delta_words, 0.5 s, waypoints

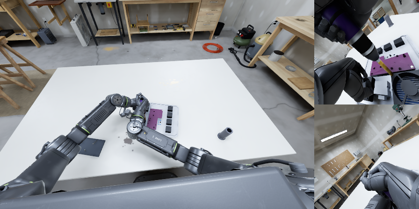R -108 476 405, -51 9 86, 86 -5 51, 0, tips 30 55 85, 17 32 56, 5 30 59, -8 24 57, -18 24 56. L -103 616 405, 16 98 8, -89 18 -43, 2, tips 15 -28 91, 15 -51 91, 5 -36 62, -9 -34 55, -18 -33 50. Base. Head -6 54. Camera 1454, 0 81 59, 100 0 0

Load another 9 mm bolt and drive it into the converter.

R down 3 tipaway 0t499501499i500505490m500508485r499510486l499511482 L right 0 close 1t500500499i500500500m500500500r500499500l500500500 B500500500 E500500
